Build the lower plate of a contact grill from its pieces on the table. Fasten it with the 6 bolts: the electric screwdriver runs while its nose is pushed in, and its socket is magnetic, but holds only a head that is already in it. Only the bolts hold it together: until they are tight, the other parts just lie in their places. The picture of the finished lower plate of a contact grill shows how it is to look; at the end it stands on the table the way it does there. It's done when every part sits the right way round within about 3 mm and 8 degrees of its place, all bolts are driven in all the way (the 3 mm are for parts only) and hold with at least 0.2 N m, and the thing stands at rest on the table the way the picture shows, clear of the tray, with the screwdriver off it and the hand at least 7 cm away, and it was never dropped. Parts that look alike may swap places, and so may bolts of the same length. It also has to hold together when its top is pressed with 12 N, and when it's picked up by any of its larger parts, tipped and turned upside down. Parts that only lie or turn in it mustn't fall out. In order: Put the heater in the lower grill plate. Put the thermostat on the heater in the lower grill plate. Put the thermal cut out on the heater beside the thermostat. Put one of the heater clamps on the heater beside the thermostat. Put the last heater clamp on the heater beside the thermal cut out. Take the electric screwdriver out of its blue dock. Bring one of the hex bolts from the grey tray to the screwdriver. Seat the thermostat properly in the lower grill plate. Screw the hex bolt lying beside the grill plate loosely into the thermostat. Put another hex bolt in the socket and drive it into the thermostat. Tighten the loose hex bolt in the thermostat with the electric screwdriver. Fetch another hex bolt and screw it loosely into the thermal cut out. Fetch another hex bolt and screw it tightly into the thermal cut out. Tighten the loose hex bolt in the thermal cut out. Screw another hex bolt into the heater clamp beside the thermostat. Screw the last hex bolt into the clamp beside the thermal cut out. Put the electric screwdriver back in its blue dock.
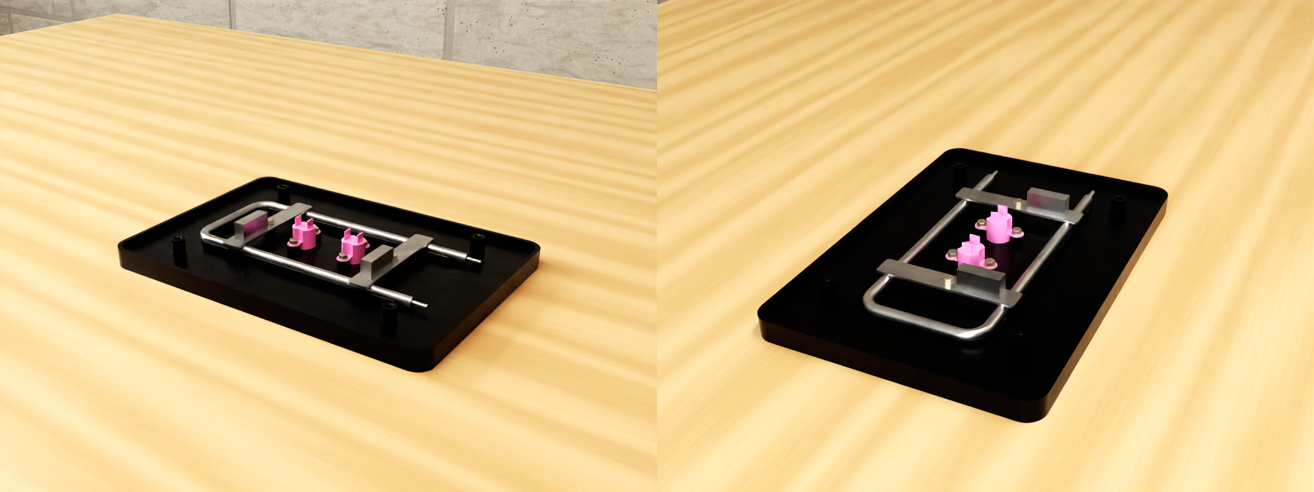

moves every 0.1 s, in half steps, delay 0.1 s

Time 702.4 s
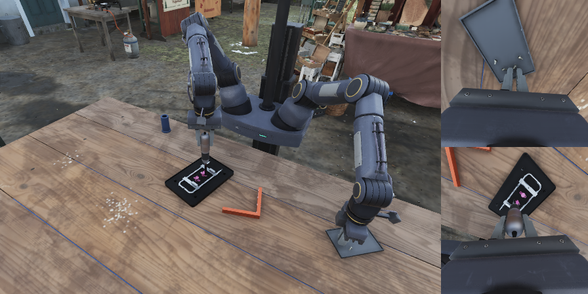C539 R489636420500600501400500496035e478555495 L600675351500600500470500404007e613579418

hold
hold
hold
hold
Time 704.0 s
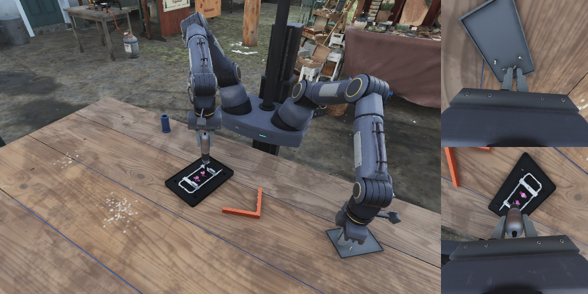C539 R489636421500600501400500496035e478555495 L600675351500600500470500404007e613579418

R498504501
hold
R500506503
R500506503
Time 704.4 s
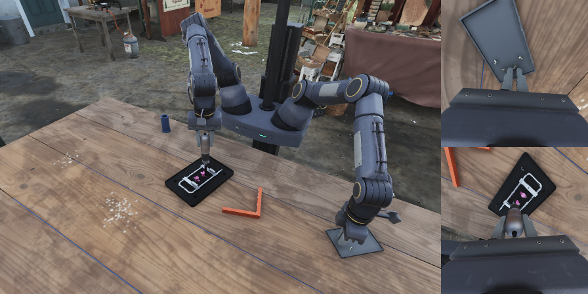C539 R489636420500600502400500496035e478555495 L600675351500600500470500404007e613579418

hold
hold
R498506501
hold
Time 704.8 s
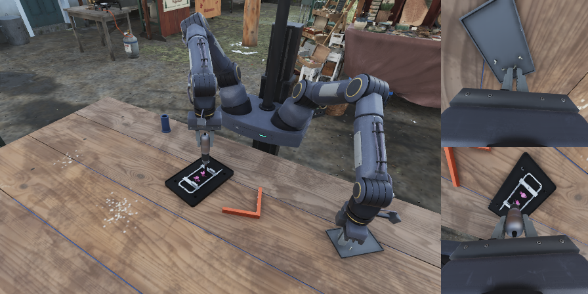C539 R489637420500600501400500496035e478555495 L600675351500600500470500404007e613579418

hold
R501504502
hold
hold
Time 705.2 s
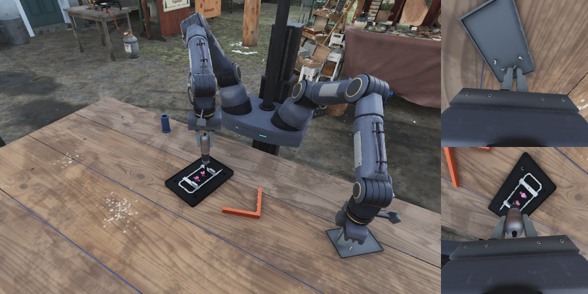C539 R489637420500600502400500496035e478556495 L600675351500600500470500404007e613579418

R498506501
hold
R498506501
R500506503497500500500
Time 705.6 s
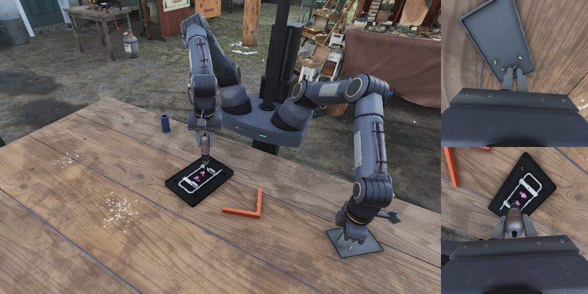C539 R489637420500600502400500496035e478556494 L600675351500600500470500404007e613579418

hold
hold
R500506500
hold
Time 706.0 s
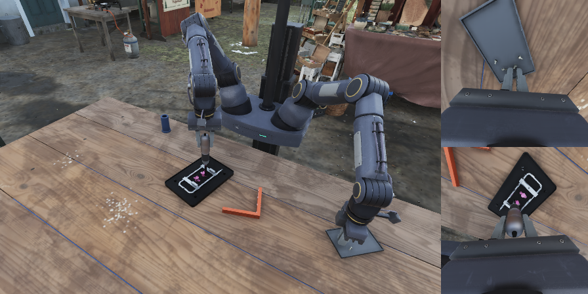C539 R489637421500600501400500496035e478556495 L600675351500600500470500404007e613579418

hold
hold
R501506502
hold
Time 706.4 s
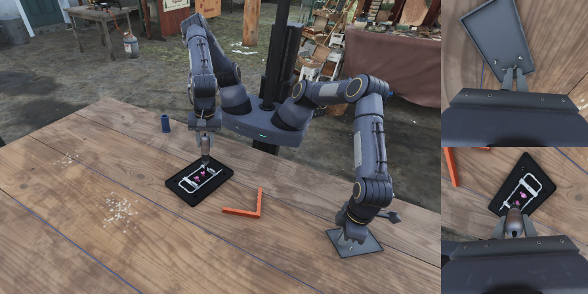C539 R489637420500600502400500496035e478556494 L600675351500600500470500404007e613579418

hold
hold
hold
hold
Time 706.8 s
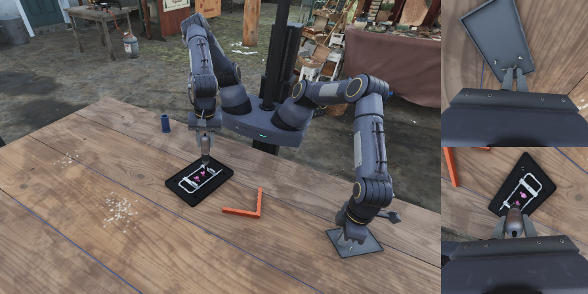C539 R489637420500600502400500496035e478556494 L600675351500600500470500404007e613579418

hold
hold
hold
hold
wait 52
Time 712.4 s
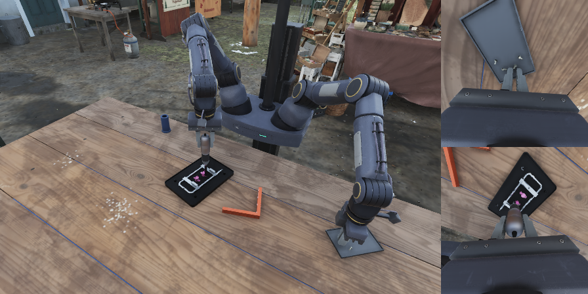C539 R489637420500600502400500496035e478556494 L600675351500600500470500404007e613579418

hold
hold
hold
hold
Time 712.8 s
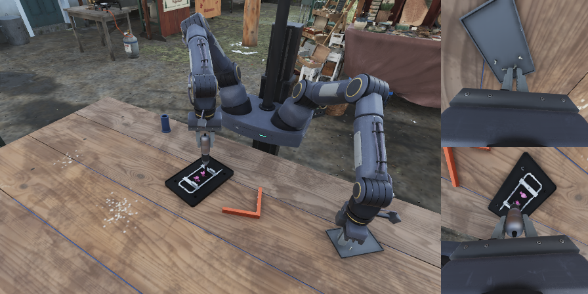C539 R489637420500600502400500496035e478556494 L600675351500600500470500404007e613579418

hold
hold
hold
hold
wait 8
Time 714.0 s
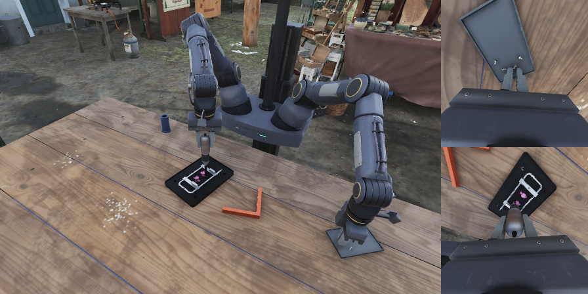C539 R489637420500600502400500496035e478556494 L600675351500600500470500404007e613579418

hold
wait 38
R500498503 L498500504500506500500
R500490503 L497504505500514500500
R500478503 L497506505500518500500
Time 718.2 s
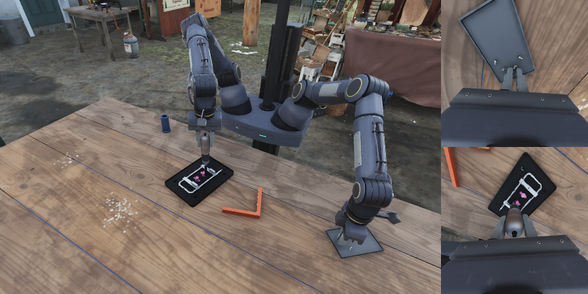C539 R489637420500600501400500496035e478555495 L600676351500600500468500405007e613579418

R500462503 L497508505500518500500
R500448503 L500508506500514500500
R498450501 L498510504
R498462501
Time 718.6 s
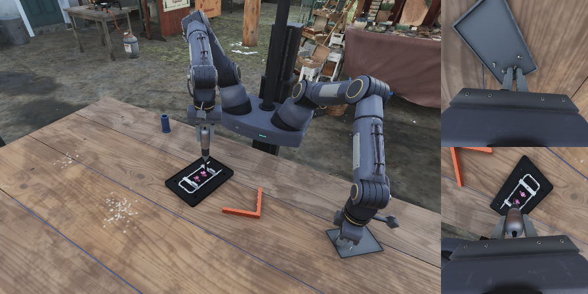C539 R489629420500600501400500496035e479554497 L599678352500600500457500410007e614580418

R498472501 L498502501
R500484503
hold
hold
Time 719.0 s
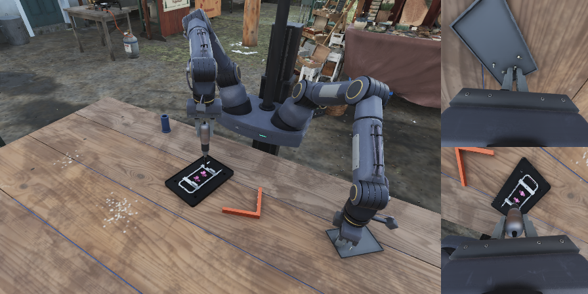C539 R489625420500600501400500496035e480553497 L599678351500600500457500410007e614581418

L500500503500500500493
hold
hold
hold
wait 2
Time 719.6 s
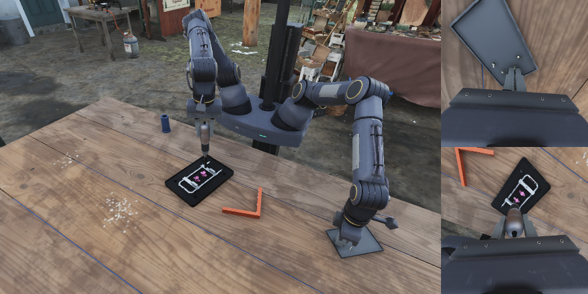C539 R489625420500600501400500496035e480553497 L599678351500600500457500410001e614581418

hold
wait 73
R501494504 L500496503
R508490509 L498486504
R518484516 L496474508500496500500
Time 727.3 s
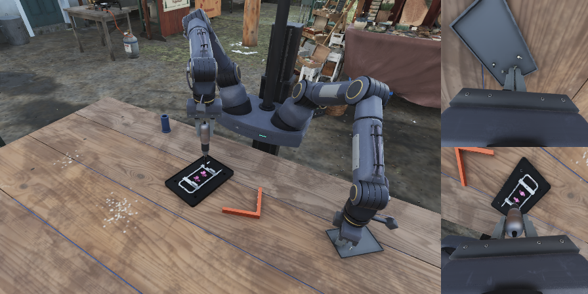C539 R490624421500600501400500496035e480552498 L599678351500600501457501410001e614580418

R534476529 L487466519502486506500
R549466543 L473464533506472510500
R562454552 L455472549513454515500
R570448556 L438484563518440519500
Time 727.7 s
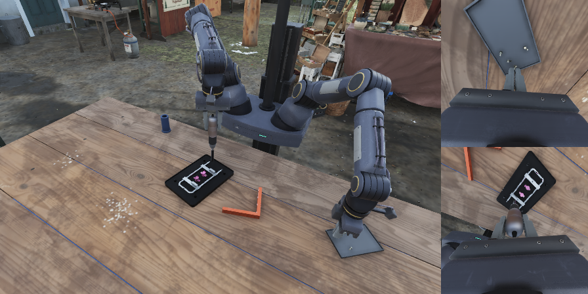C539 R497619427500600500400500496035e482549502 L595672356495600503470501405001e614576420

R565454553 L425492573524430522500
R552466543 L421492577529426522500
R534478531 L419490581535426520500
R522484520 L418490582538426518500
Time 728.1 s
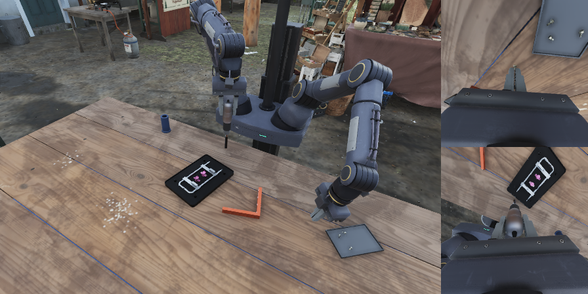C539 R510611436500600501400500496035e486544510 L580670371476596514519518404001e614570424

R509490511 L419490578541428515500
L421490577546428514500
L421488580550430513500
L421486580553434510500
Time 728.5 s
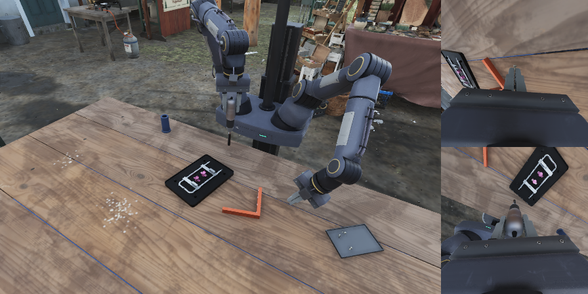C539 R512610438500600501400500496035e486543512 L564669386456587524559548435001e614567426

L419486578556438508500
L418488577559440505500
L421488574562444505500
L421486577566446504500
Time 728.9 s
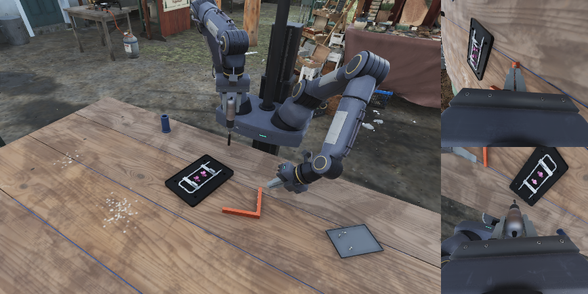C539 R512610438500600501400500496035e486543512 L547666402439572533574567490001e612566427

L424486577568450500500
L427486574568454500500
L425488576572458499500
L428490573574462498500e474528478
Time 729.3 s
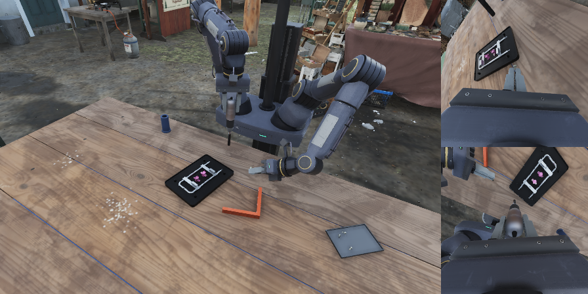C539 R512610438500600501400500496035e486543512 L529664419424550541565553555001e608569423

L431488573573466496500
L437486571570472496500
L448484559560480497500
L459484545547486497500
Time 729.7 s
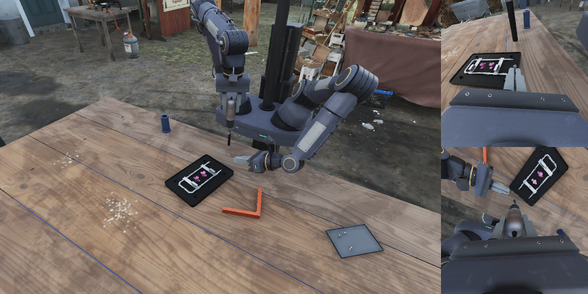C539 R512610438500600501400500496035e486543512 L517662432417533545552519583001e604574420

L476482528530492498500
L489482515516496500500
L498488507
hold
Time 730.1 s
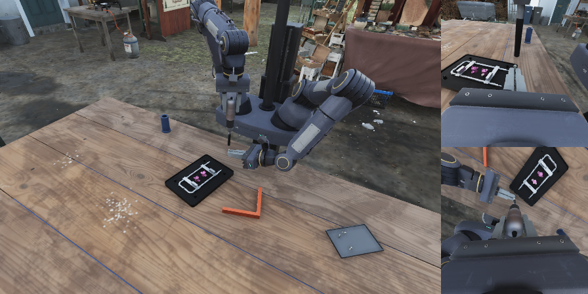C539 R512610438500600501400500496035e486543512 L512658437415525546548502588001e602576419

hold
hold
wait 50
L500498503
L497490503
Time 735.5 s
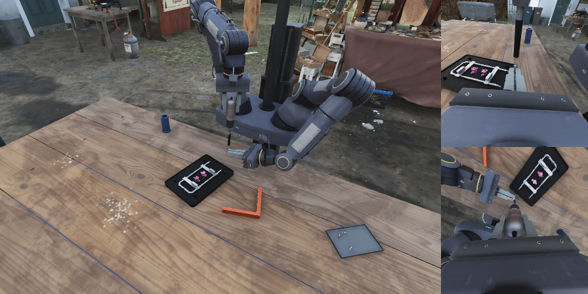C539 R512610438500600501400500496035e486543512 L513658437415525546548502588001e602576419

L495480504
L497478505
L500480506
L500486503
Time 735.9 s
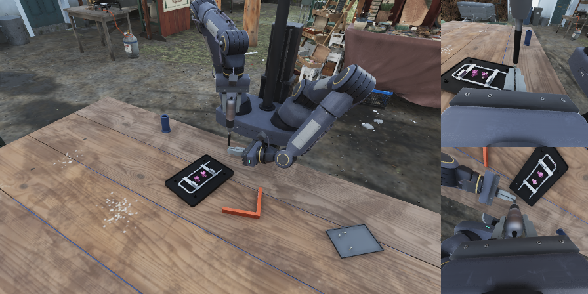C539 R512610438500600501400500496035e486543512 L512655438415525546548502588001e602574420

L500488503
L500492503
L500492503
hold
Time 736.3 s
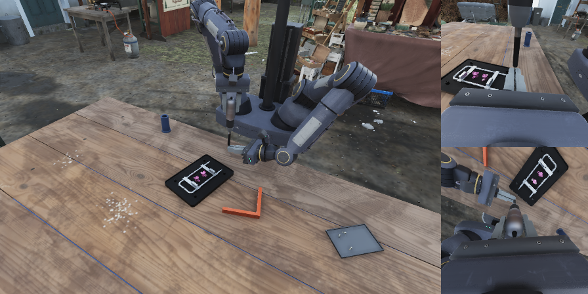C539 R512610438500600501400500496035e486543512 L512653438415525546548502588001e603572421

hold
hold
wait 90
L501498502500500500515
L501498502500500500507
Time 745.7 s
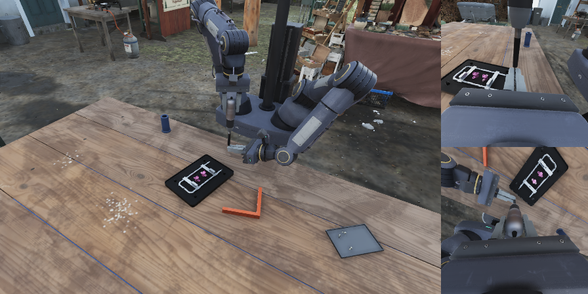C539 R512610438500600501400500496035e486543512 L512653438415525546548502588001e603572421

hold
hold
hold
hold
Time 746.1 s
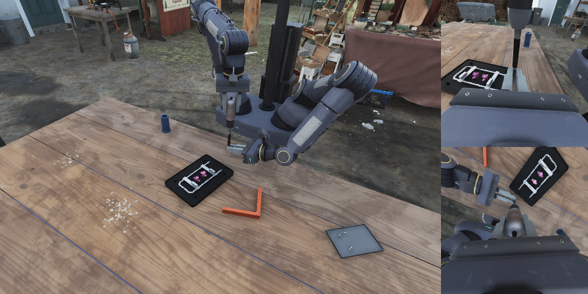C539 R512610438500600501400500496035e486543512 L512653438415525546548502588007e603572422

hold
L509500498
L519498492
L535500476493500498500
L549502462483502496500
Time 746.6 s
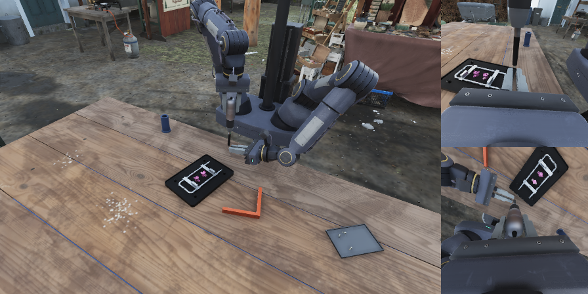C539 R512610438500600501400500496035e486543512 L516653435415526545548503588007e605571422

R493500498 L562508446470508492500
R485504492 L570516434458512488500
R468514474e485514476 L576520426452516486500
R454522460 L580518425450520484500
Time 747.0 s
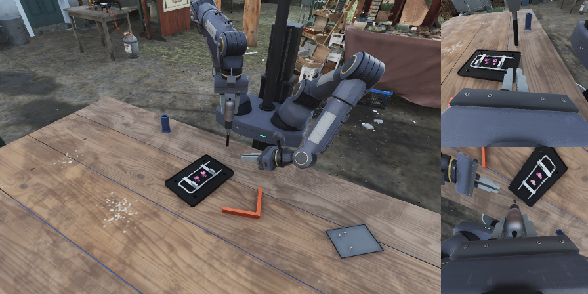C539 R510611436500600501400500496035e486543511 L528655424419541543554519582007e608566426

R436528449 L582516421449524483500
R428532443 L581514419449526483500
R424536441 L582512421451528481500
R427536444 L585512421454530479500
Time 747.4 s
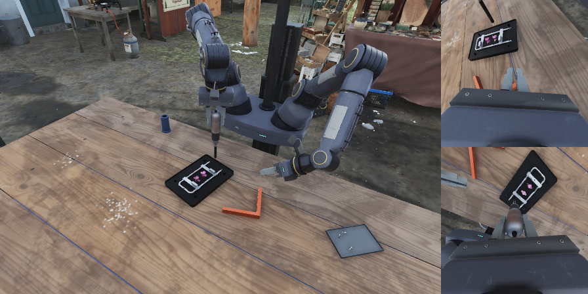C539 R497618425500600501400500496035e482548503 L545658407433564536570539561007e610562430

R437534453 L587514420456532479500
R451532463 L590516417456534479500
R468534477 L587518420459536477500
R481536490 L584514419461536475500
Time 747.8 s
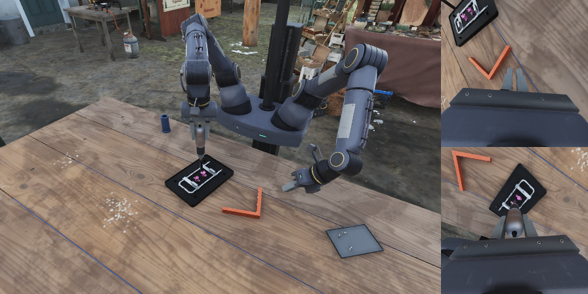C539 R484627415500600501400500496035e478557493 L566662387454585525588540524007e610561430

R492532496 L582512421464538476500
R497524500 L585510421467540473500
R498512501 L583510422471540472500
R498504501 L585510421473542471500
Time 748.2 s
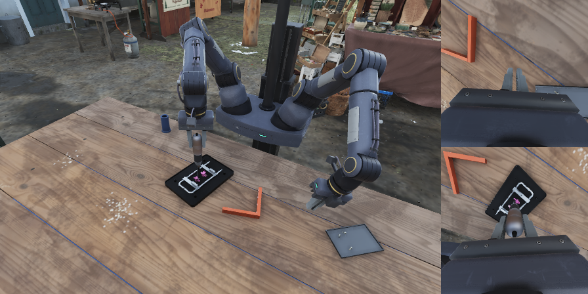C539 R483633414500600501400500496035e478559491 L581664372474595515596527494007e609563428

L578516432477538472500
R500498503 L566522442479534475500
L549532456486526480500
L536538465490518485500
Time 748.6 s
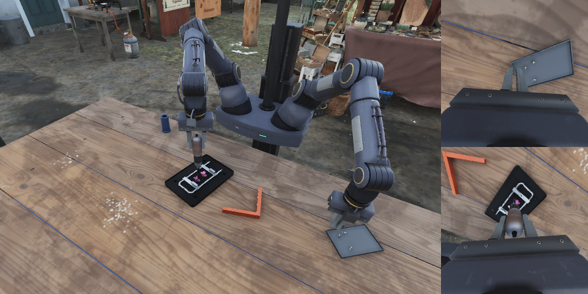C539 R483633414500600501400500496035e477559491 L597668358494600504594507466007e608569424

L520538478494510492500
L508528491
L503516500499502498500
L500506503
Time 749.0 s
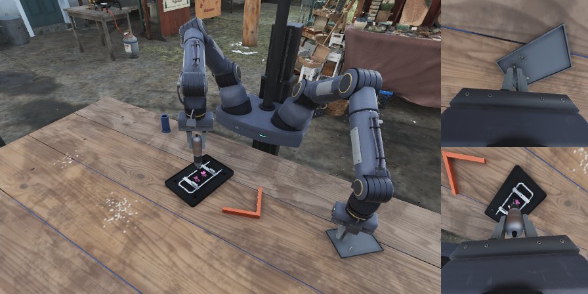C539 R483633414500600501400500496035e477559491 L601675354499600501592501460007e607574420

hold
hold
hold
hold
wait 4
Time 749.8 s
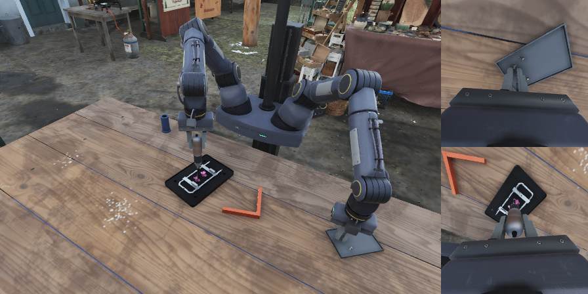C539 R483633414500600501400500496035e477559491 L601676354500600500591500459007e607575420

hold
hold
hold
hold
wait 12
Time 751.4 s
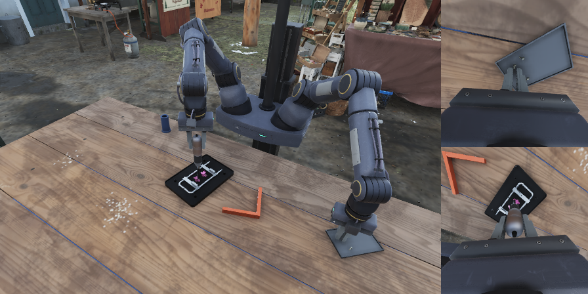C539 R483633414500600501400500496035e477559491 L601676354500600501591500459007e607575420

hold
hold
hold
hold
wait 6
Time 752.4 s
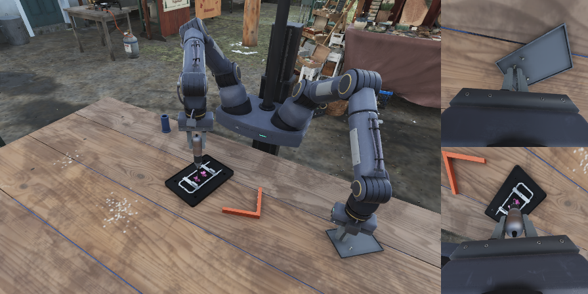C539 R483633414500600501400500496035e477559491 L601676354500600501591500459007e607575420

hold
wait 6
R501498502
R501500502
R500504500
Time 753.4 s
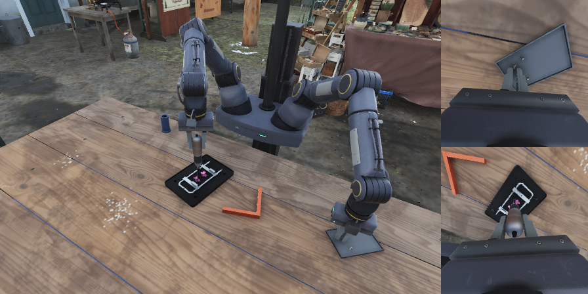C539 R483633414500600501400500496035e477559491 L601676354500600500591500459007e607575420

R498506501
R498506501
R500504503
R500502503
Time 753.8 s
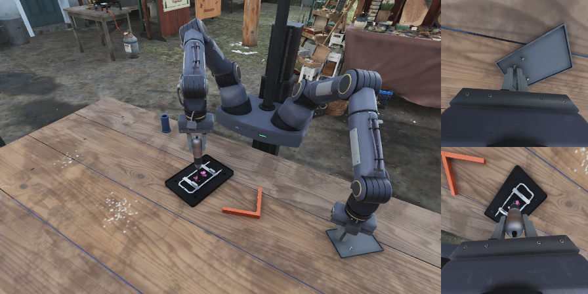C539 R483635413500600501400500496035e477560490 L601676354500600501591500459007e607575420

hold
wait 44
R500500503
R497502503
hold
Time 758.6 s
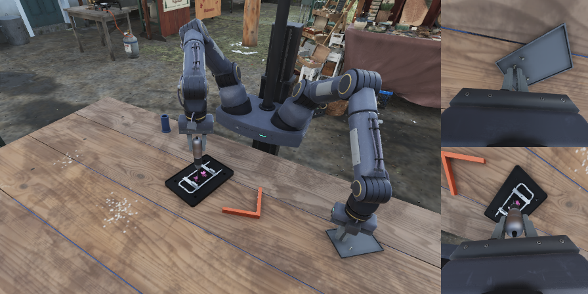C539 R483636413500600501400500496035e477560490 L601676354500600500591500459007e607575420

hold
hold
R500502503
hold
hold
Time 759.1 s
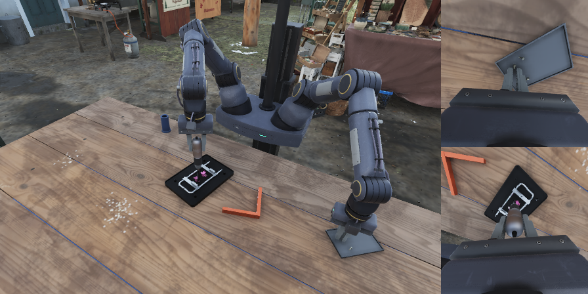C539 R483636413500600501400500496035e477560490 L601676354500600501591500459007e607575420

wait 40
R497500503
R494500502
R493500501
hold
